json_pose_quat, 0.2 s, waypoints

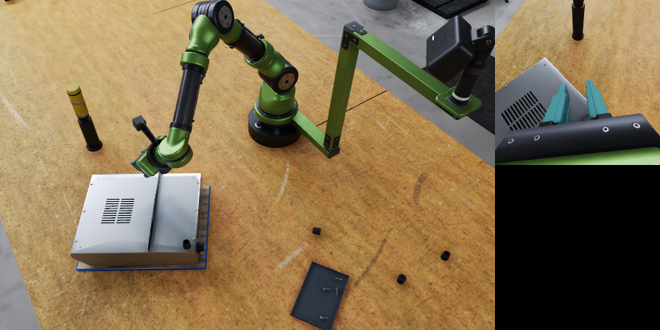R 439 20 147, 17 -71 -68, -92 -35 15, 30. Camera 634 804 997, -36 -55 -75, -83 56 -1
{"arm": {"position": [0.439, 0.020, 0.147], "rotation": [0.278, 0.771, -0.496, 0.287], "gripper": 0.030}}

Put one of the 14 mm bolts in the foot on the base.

{"arm": {"position": [0.422, 0.072, 0.142], "rotation": [0.255, 0.798, -0.482, 0.255], "gripper": 0.022}}
